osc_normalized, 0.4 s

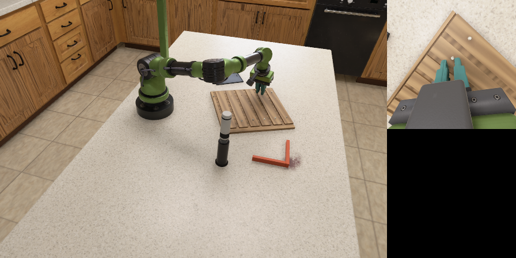R 443 234 42, 8 28 -96, 96 -27 0, 14. Camera 465 -931 772, -22 72 -66, 95 30 1

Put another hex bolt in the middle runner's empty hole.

[-0.234, 0.070, 0.133, -0.310, 0.119, 0.256, 0.70]
